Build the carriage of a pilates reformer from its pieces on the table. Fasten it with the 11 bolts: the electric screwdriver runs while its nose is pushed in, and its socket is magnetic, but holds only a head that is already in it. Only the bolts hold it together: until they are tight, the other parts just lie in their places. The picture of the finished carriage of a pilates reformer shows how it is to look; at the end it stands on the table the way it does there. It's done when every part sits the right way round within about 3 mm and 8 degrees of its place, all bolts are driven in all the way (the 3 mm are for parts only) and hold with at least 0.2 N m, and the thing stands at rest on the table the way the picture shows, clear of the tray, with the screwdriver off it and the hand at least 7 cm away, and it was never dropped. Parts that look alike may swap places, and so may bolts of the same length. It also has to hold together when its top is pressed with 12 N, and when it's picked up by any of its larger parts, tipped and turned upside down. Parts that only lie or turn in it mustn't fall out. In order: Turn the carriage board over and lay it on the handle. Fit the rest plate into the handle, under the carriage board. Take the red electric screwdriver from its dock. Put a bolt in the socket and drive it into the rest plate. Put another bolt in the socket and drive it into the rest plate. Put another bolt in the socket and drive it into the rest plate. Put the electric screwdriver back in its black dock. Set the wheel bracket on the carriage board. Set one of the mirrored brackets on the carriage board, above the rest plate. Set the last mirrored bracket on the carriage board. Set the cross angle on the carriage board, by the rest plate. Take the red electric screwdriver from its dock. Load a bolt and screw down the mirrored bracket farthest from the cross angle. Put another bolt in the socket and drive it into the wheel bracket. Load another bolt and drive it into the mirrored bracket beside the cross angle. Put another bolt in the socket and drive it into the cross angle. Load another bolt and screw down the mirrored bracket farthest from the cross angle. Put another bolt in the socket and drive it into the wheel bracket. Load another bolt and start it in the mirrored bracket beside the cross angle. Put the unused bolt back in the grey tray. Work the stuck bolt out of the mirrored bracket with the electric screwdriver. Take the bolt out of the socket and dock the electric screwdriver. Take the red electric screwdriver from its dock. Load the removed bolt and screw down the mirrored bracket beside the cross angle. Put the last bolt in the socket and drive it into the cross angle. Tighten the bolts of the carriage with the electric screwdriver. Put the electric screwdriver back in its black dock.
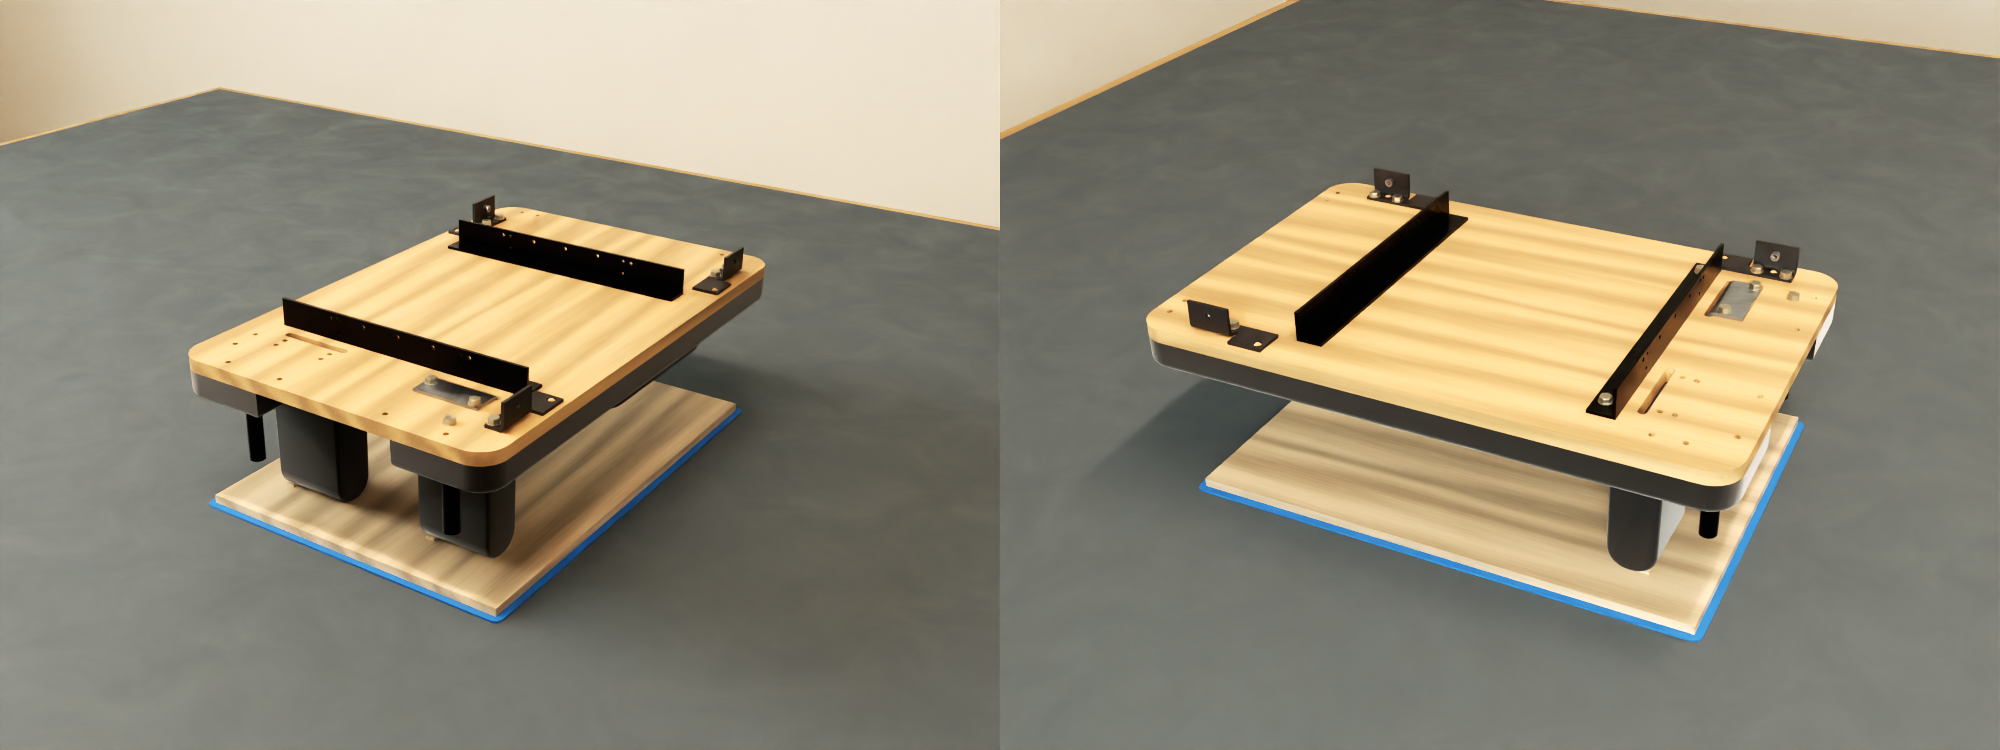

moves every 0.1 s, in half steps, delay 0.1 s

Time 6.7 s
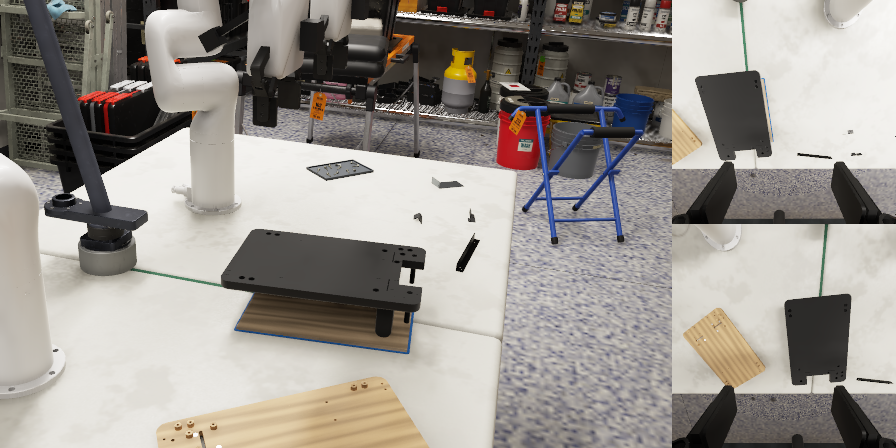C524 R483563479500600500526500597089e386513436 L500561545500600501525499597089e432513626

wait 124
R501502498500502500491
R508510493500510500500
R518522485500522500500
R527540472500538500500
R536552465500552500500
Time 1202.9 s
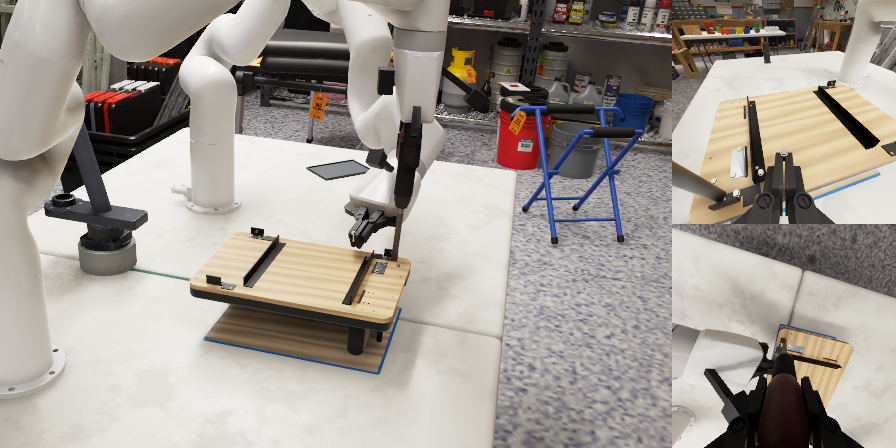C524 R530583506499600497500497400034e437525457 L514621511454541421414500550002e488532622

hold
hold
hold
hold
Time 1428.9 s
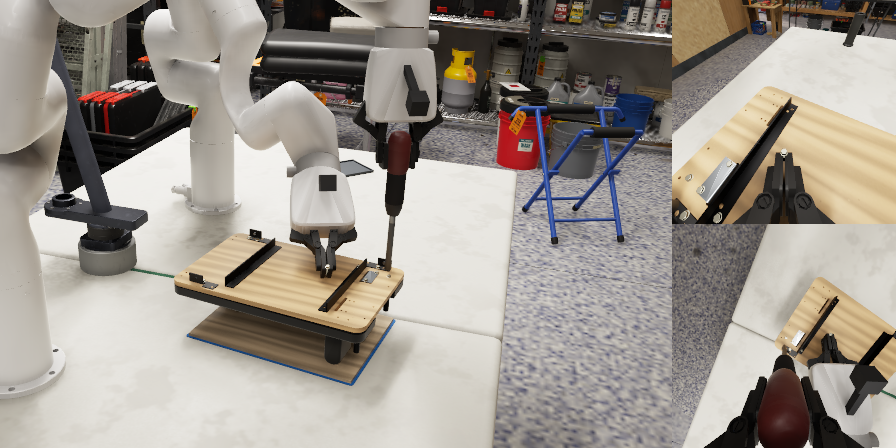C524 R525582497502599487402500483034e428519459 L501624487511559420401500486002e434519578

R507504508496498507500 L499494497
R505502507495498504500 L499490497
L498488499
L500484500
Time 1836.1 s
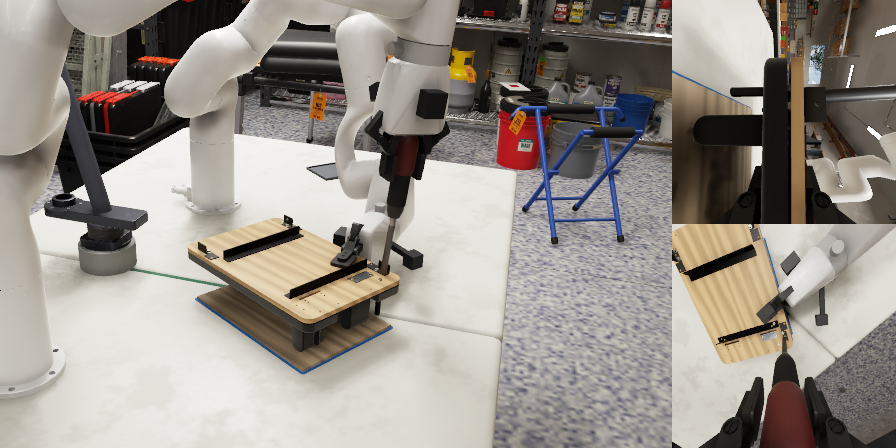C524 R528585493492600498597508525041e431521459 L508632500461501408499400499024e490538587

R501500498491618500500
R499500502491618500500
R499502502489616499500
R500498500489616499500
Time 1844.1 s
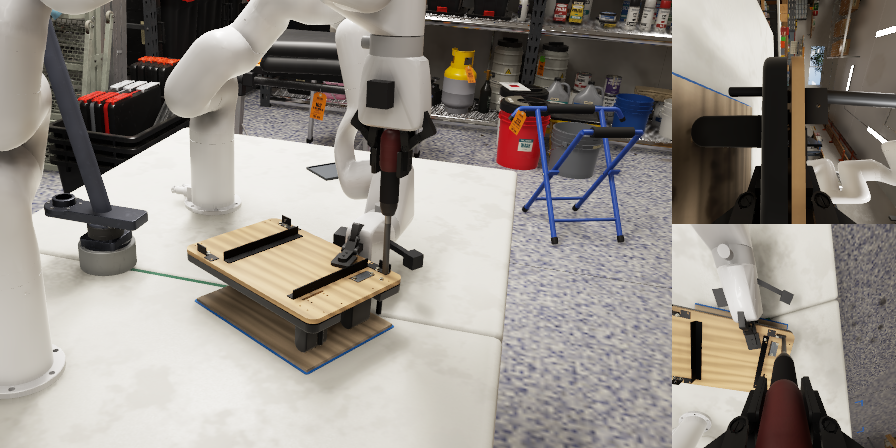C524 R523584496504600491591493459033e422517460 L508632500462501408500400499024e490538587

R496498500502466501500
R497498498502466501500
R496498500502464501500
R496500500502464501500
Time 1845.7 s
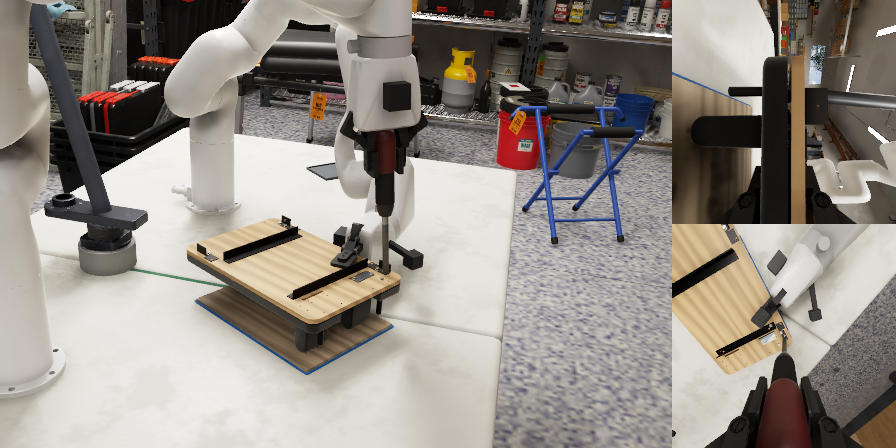C524 R522584494509600497594493533033e416514457 L508632500461502408499400499024e490538587

hold
hold
hold
R498502499501490503500
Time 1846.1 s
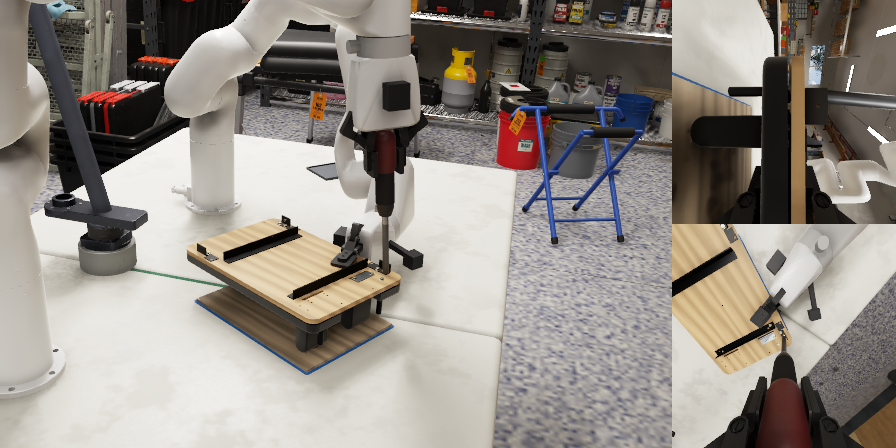C524 R522584494509600497594492533033e416514457 L508632500461502408499400498024e490538587

R497502498501476503500
R495502497501466503500
R496502495501464503500
R498500496501466503500
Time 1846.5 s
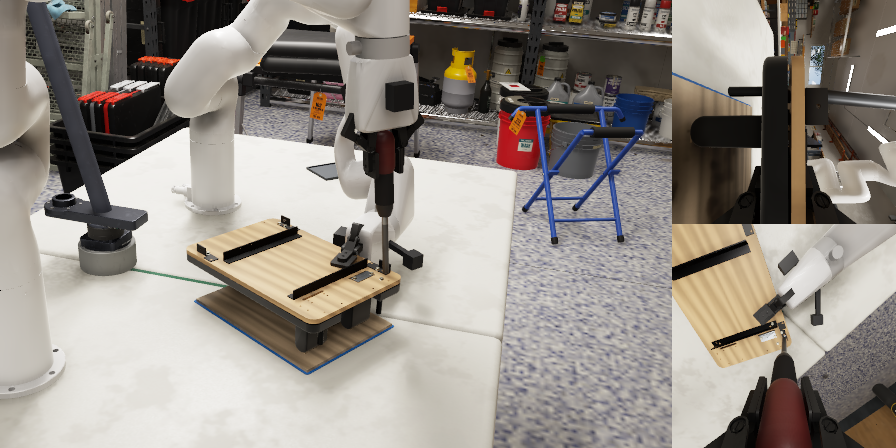C524 R521584493510599498585492552033e415514457 L508632500461501408500400499024e490538587

R499500495501466503500
R499498495501464503500
R499498495501464503500
R499498495501464503500
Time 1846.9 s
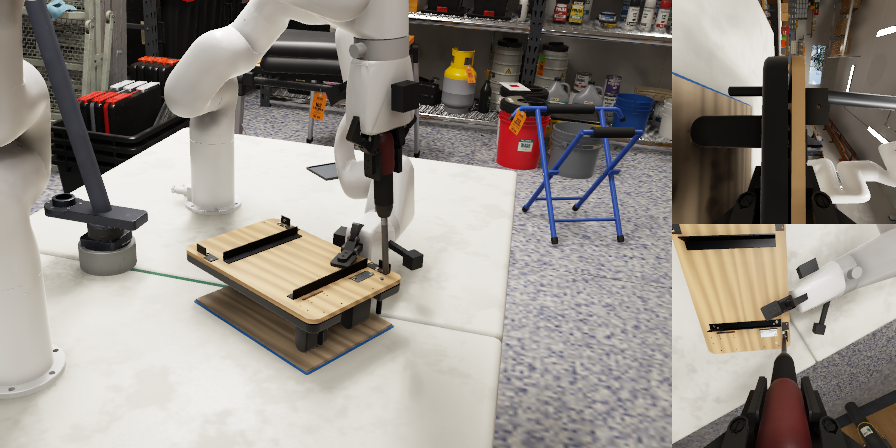C524 R521584493510599501569492572033e414514456 L508632500461502408500400498024e490538587

R499498495500466504500
R499500495500466504500
R501500494500464504500
R500498496500464504500
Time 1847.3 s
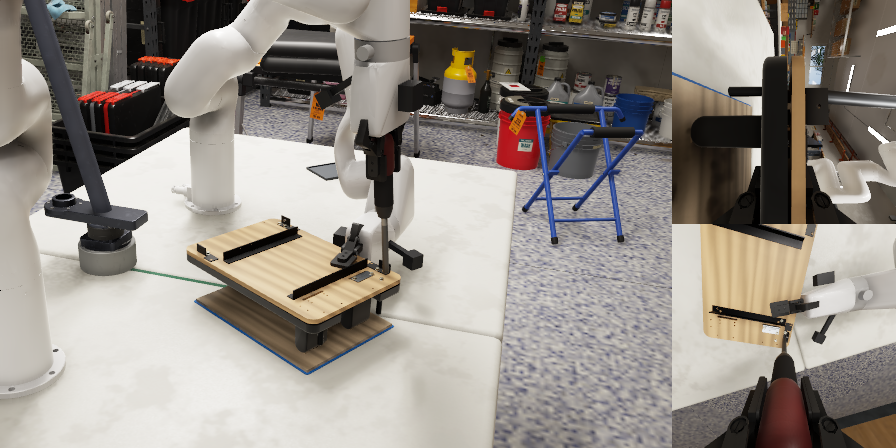C524 R521583492509600503547493588033e414514456 L508632500461501408500400499024e490538587

R500500496501466503500
R500500496499466502500
R500500496499466502500
R500500496499466502500
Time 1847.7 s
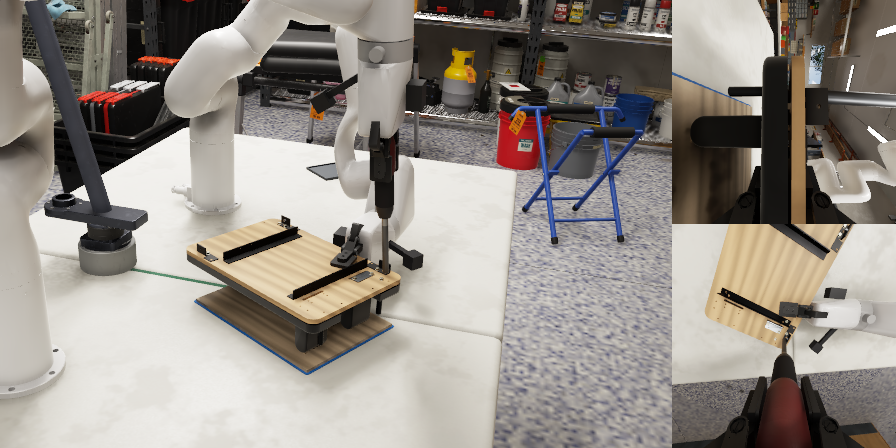C524 R521583491508600505524493597033e414514456 L508632500461502408500400498024e490538587

R500500496499464502500
R501500494499464502500
R503502495499466502500
R502502497498476503500
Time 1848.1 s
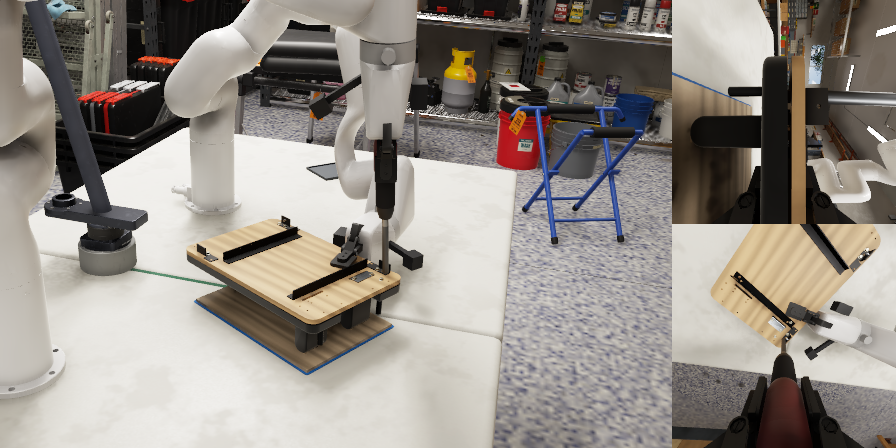C524 R522583490507599508495493600033e415514455 L508632500461501408500400499024e490538587

hold
hold
R498502499
R498502499499500502500
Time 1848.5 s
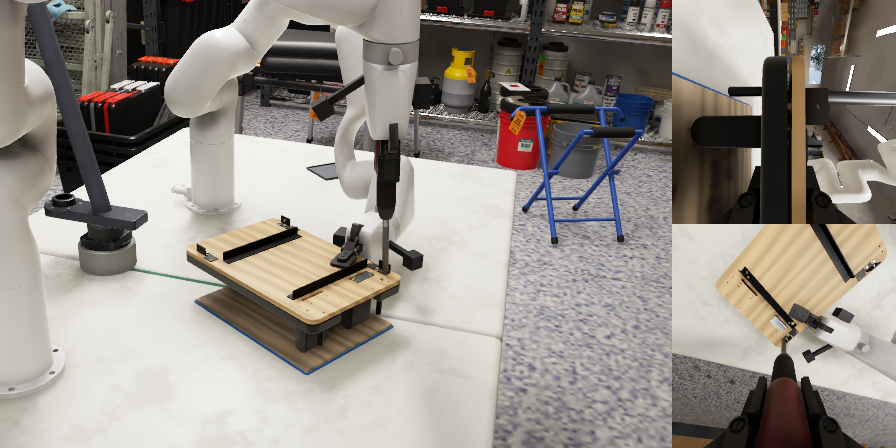C524 R522583490506600507493493600033e416514455 L508632500461501408500400499024e490538587

hold
hold
R498504499
R498502499
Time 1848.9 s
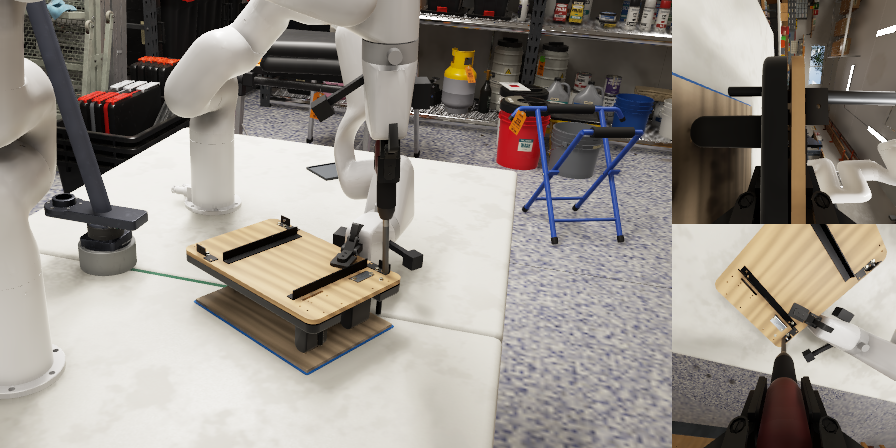C524 R522583490506600507493493600033e415514455 L508632500461501408499400499024e490538587

hold
hold
hold
hold
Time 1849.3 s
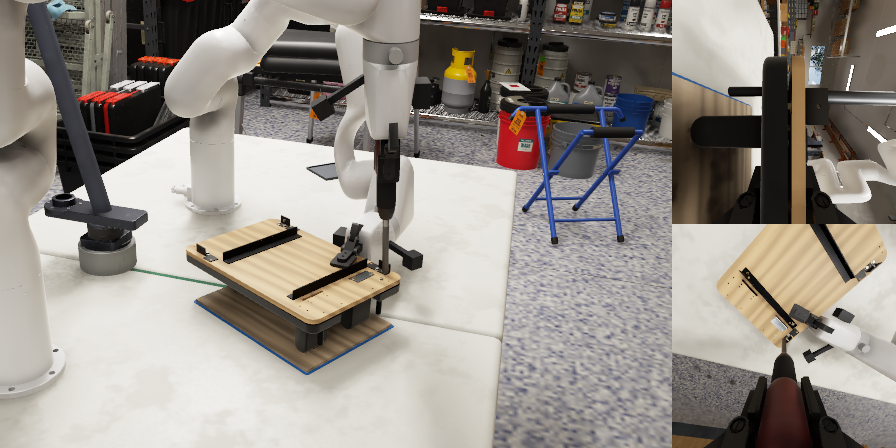C524 R522583490506600508493493600033e416514455 L508632500461502408499400499024e490538587

hold
hold
R498504499
hold
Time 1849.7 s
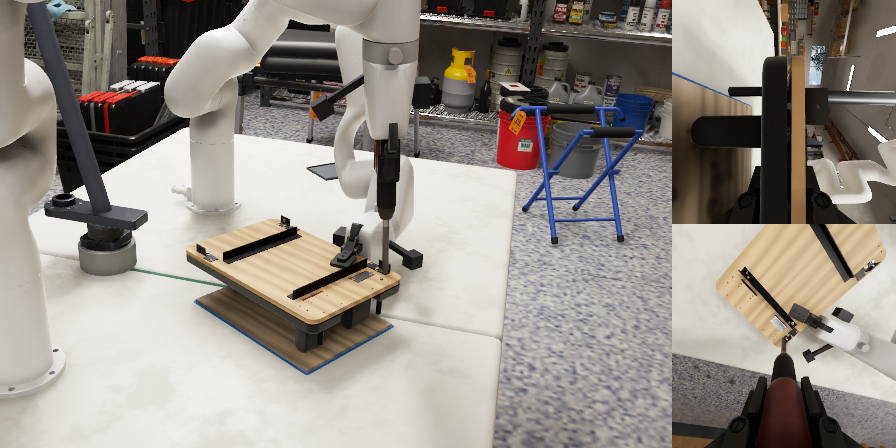C524 R522583490506599508493493599034e415514455 L508632500461502408499400498024e490538587

hold
hold
hold
hold
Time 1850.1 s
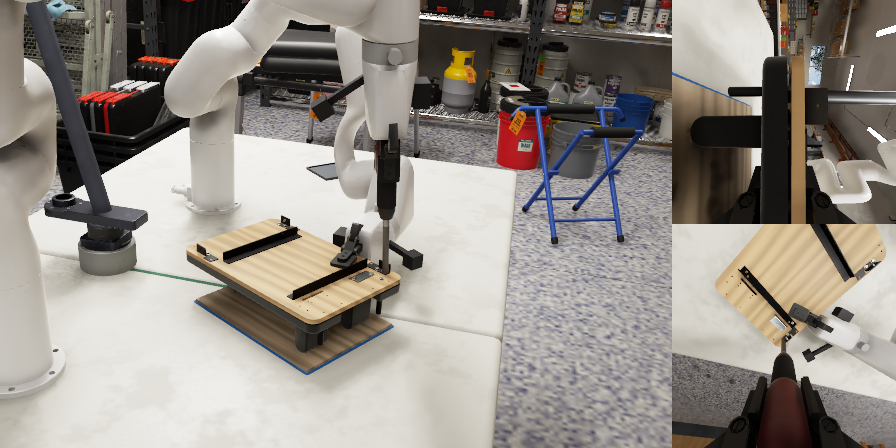C524 R522583490506600507493493600033e415514455 L508632500461501408499400499024e490538587

hold
R498506499
R498504499
R498502499
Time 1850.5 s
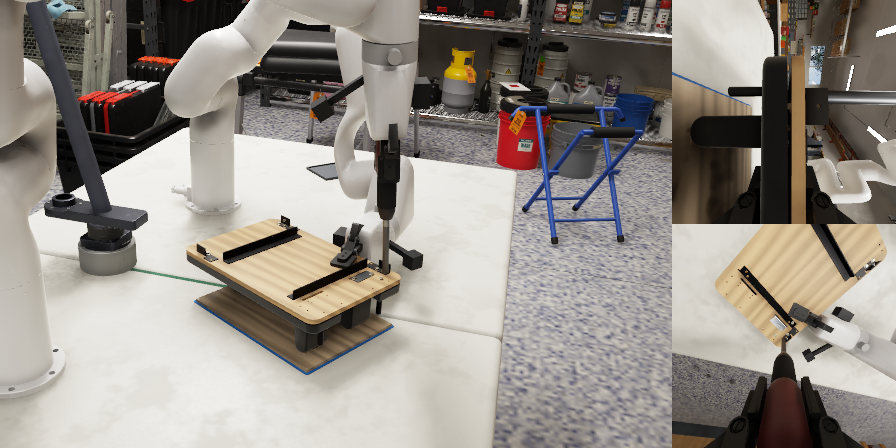C524 R522583490507599508493492599033e415514455 L508632500461501408499400499024e490538587

hold
hold
hold
hold
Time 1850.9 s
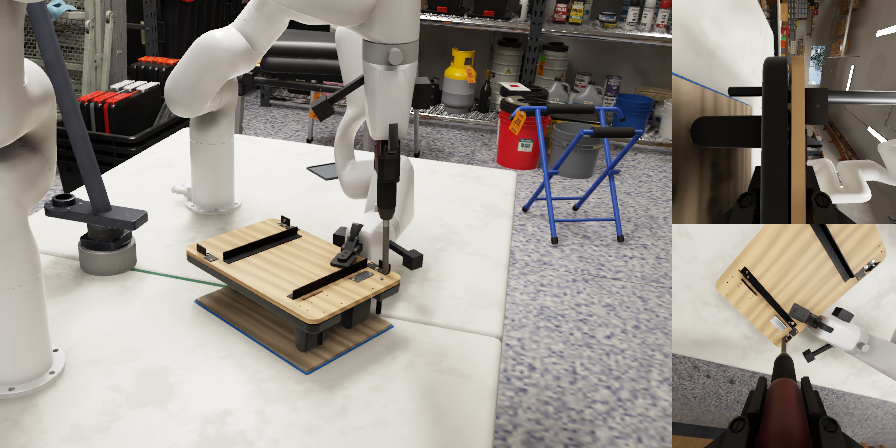C524 R522583490506600507493493600033e416514455 L508632500461501408500400499024e490538587

hold
R498504499
R498504499
hold
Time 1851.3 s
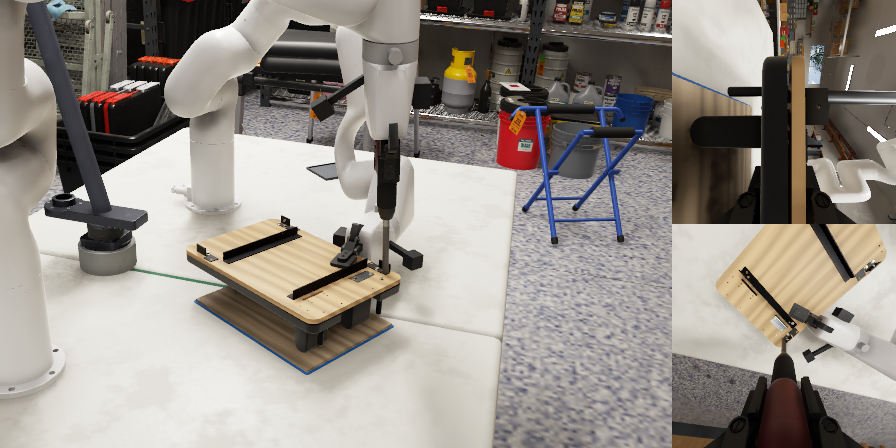C524 R522583490507599508493492599033e415514455 L508632500461501408499400499024e490538587

hold
hold
hold
hold
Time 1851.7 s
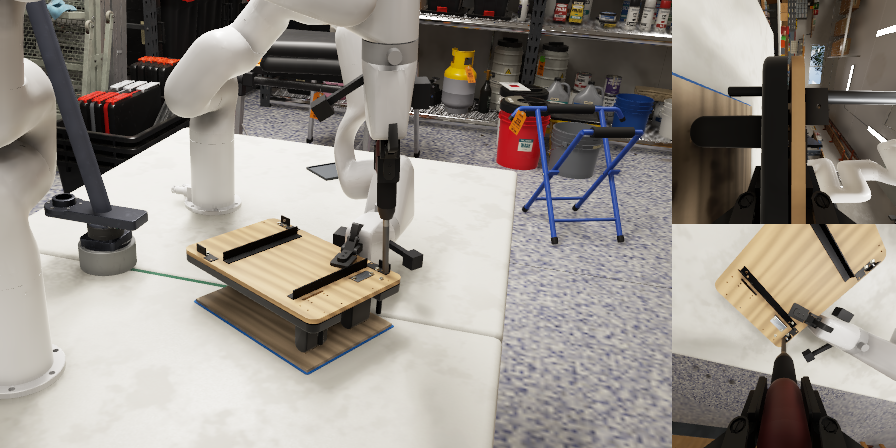C524 R522583490506599508493492599033e415514455 L508632500461501408500400499024e490538587

hold
hold
hold
hold
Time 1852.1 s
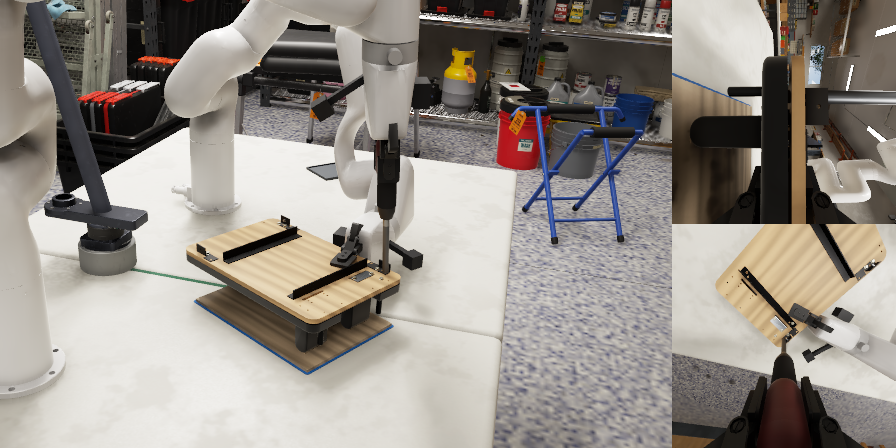C524 R522583490506599508493492599033e415514455 L508632500461502408499400499024e490538587

hold
R498504499495500504514
R498504499496500502507
hold
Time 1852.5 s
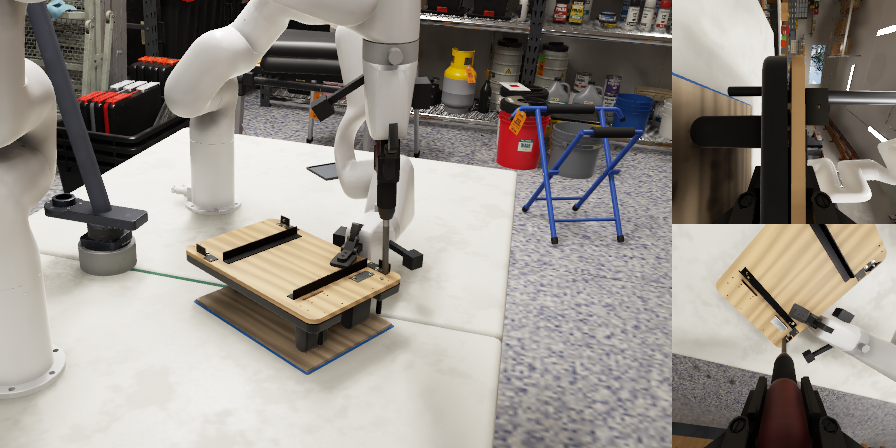C524 R522583491506600508493493599034e415514455 L508632500461502408499400499024e490538587

hold
hold
hold
R502500501502524501500
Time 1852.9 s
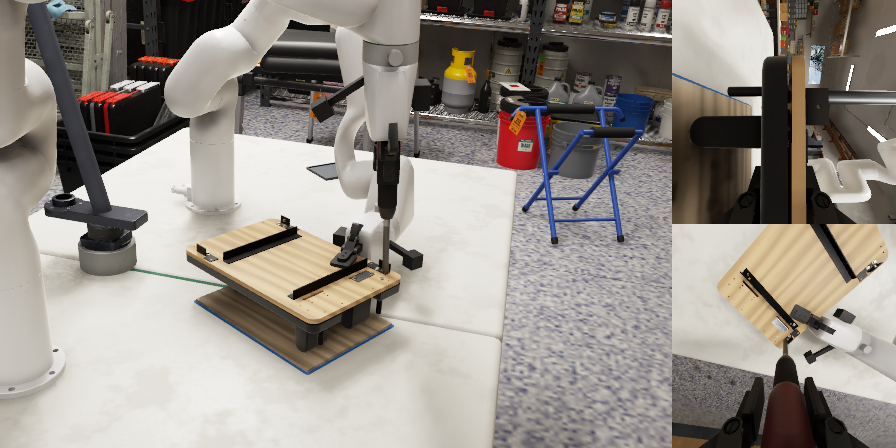C524 R522584490505600507493493600040e416514455 L508632500461502408499400499024e490538587

R502502501505568503500
R503502499507600504500
R503502499508610507500
R503500499508614507500
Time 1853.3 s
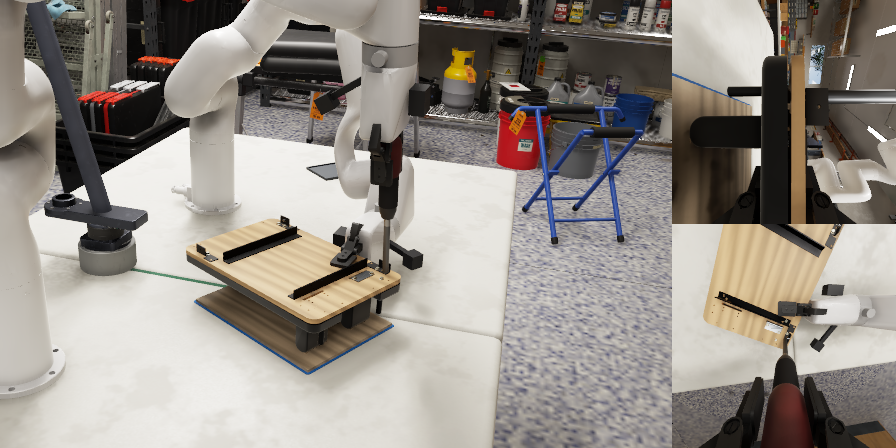C524 R522584490507599507553490584041e415514456 L508632500461501408499400499024e490538587

R502502501507614508500
R501500503507612508500
R500500500508614509500
R501498498509614508500
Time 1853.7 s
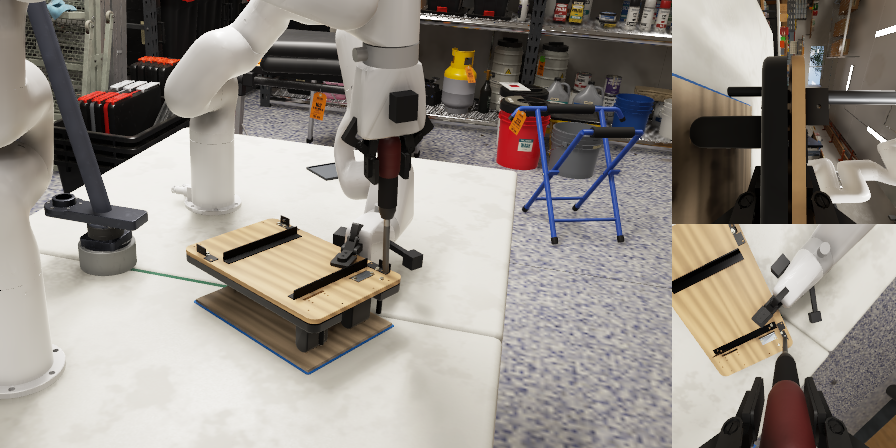C524 R522584489506600507600493506040e416514456 L508632500461501408499400499024e490538587

R500500500508614507500
R499500502507612508500
R499500502507612508500
R501500498507612508500
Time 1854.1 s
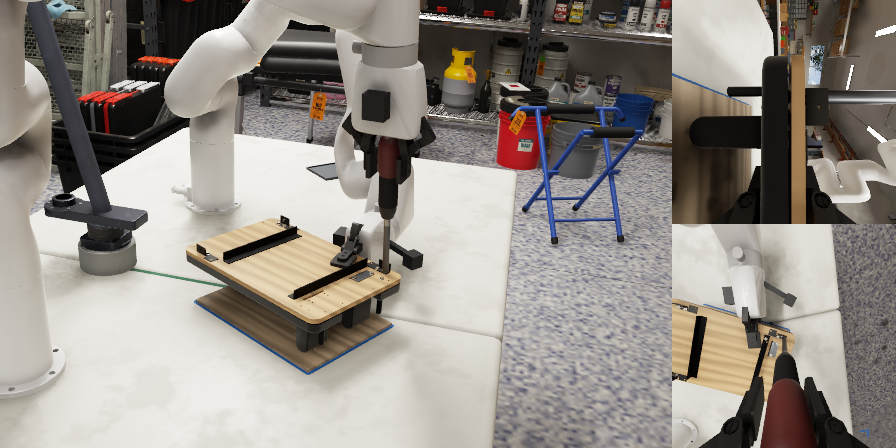C524 R522584489506600507571500430040e415514456 L508632500461501408499400499024e490538587

R500500500507612508500
R500500500508612507500
R500502500508614507500
R501500498508612509500
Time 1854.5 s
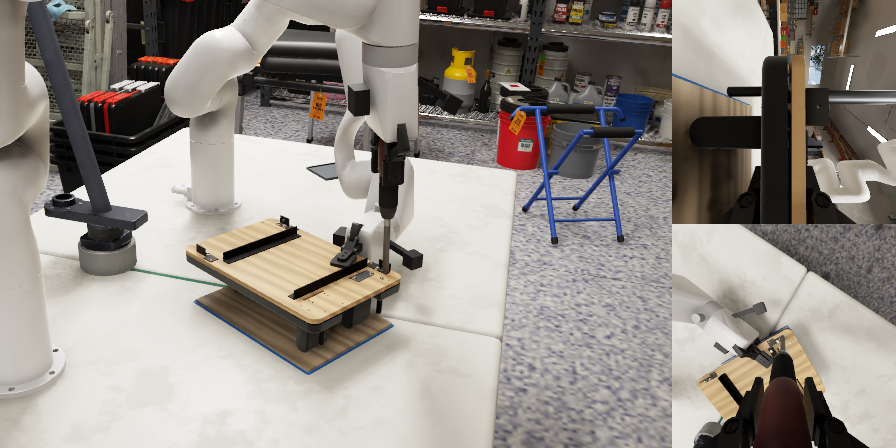C524 R521584489506600507506506400040e415514456 L508632500461501408499400499024e490538587

R502500501508612509500
R502500501507614508500
R499502502507610508500
R499502497507612508500
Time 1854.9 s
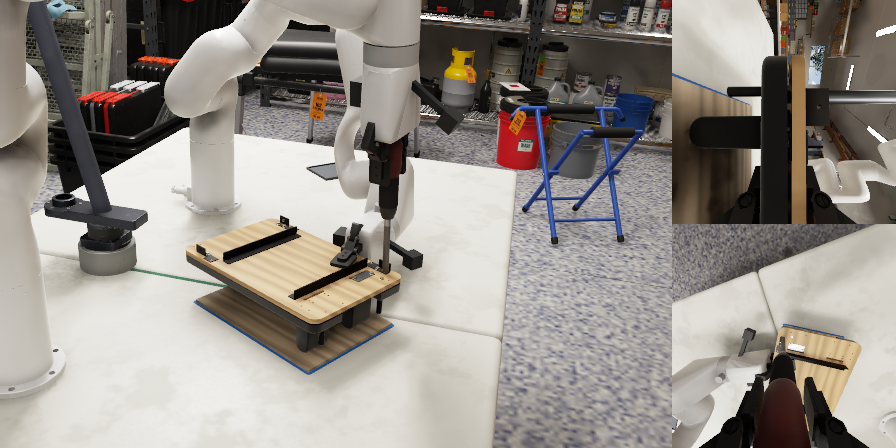C524 R521584490506600508424509435041e416514457 L508632500461501408499400499024e490538587

R500500500507612508500
R500500504507614508500
R500500500508614507500
R502500497508616507500
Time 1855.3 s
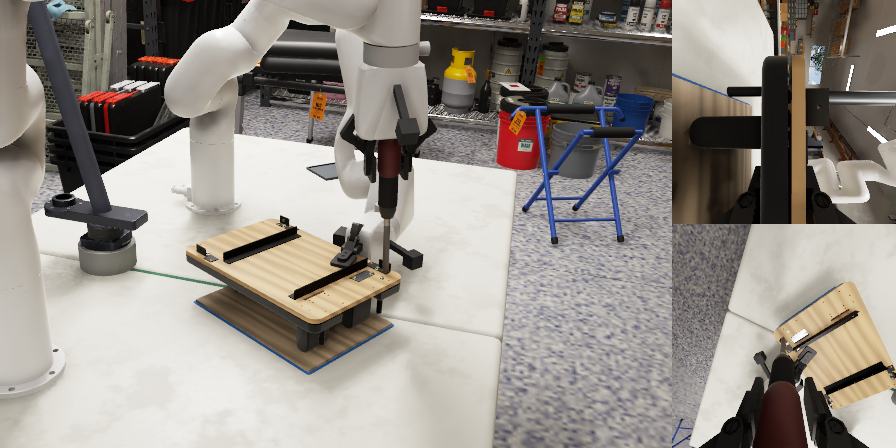C524 R522585491506600508400506502040e416514457 L508632500461501408500400499024e490538587

R500498500508614509500
R501500503508612509500
R498502499507614508500
R498500499506586506460
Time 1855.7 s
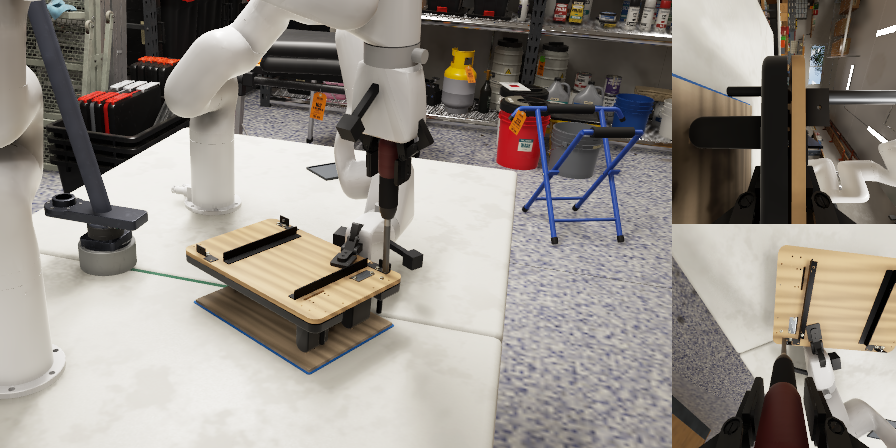C524 R522584491506599508435498576040e415514457 L508632500461501408499400499024e490538587

R500498500503544502500
hold
hold
hold
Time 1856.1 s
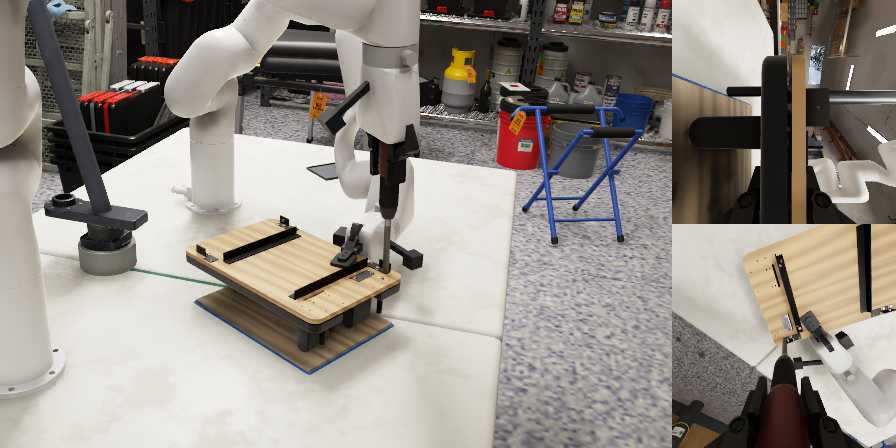C524 R522584491507599508451496587034e415514457 L508632500461501408500400499024e490538587

hold
hold
R499500497499500502500
hold
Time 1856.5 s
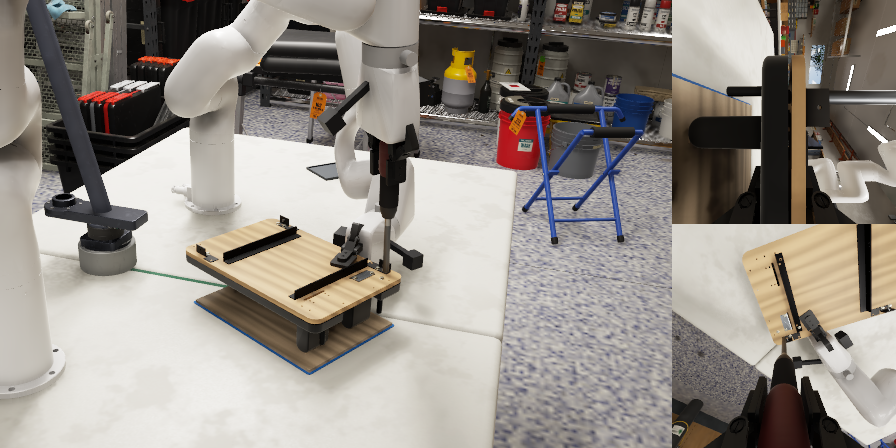C524 R522584491508599509451496587034e415514457 L508632500461501408499400499024e490538587

hold
R498502499
hold
hold
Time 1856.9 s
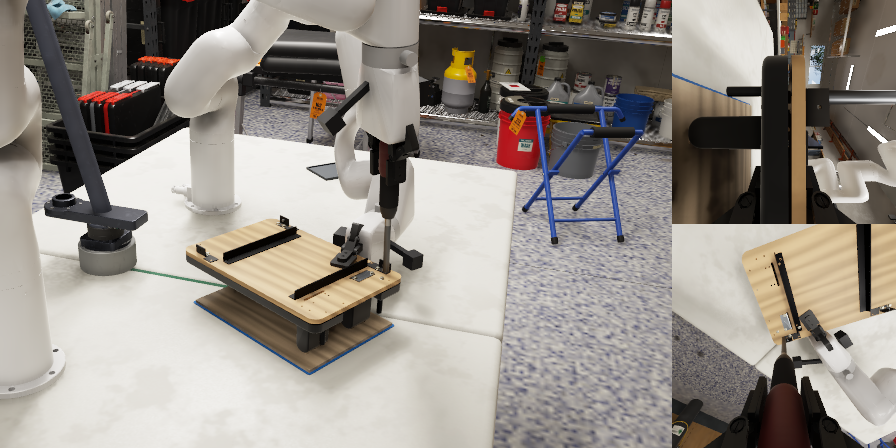C524 R522584491508599509451496587033e415514457 L508632500461501408499400499024e490538587

hold
hold
hold
hold
